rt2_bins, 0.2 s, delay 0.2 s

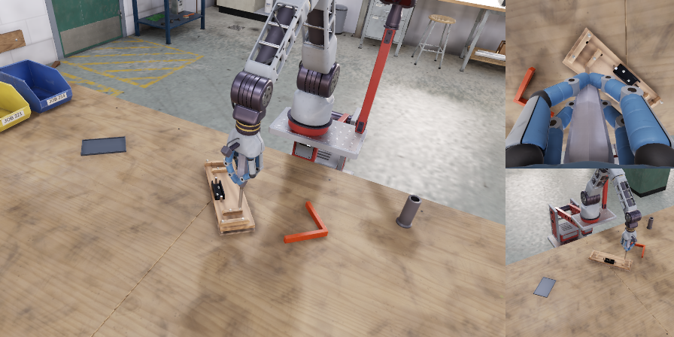R 845 -34 159, -2 -3 -100, -18 -98 3, 0, tips 20 -6 143, 18 4 146, -18 2 145, -18 -7 146. Base. Camera 1562 265 764, -75 -28 -59, -42 91 9

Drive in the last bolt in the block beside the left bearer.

0 128 128 128 128 128 128 255 128 128 128 128 128 128 128 128 128 128 128 128 128 128 128
